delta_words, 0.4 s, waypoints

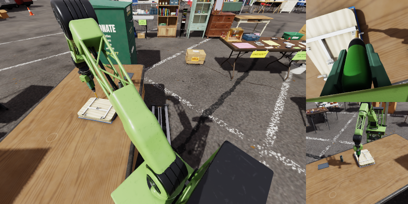R -527 618 802, 0 100 0, 21 0 98, 33. Base. Camera 790, 0 71 71, 100 0 0

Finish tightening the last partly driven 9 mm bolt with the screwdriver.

R left 7 up 12 away 2 tipaway 0 close 32 B500500500
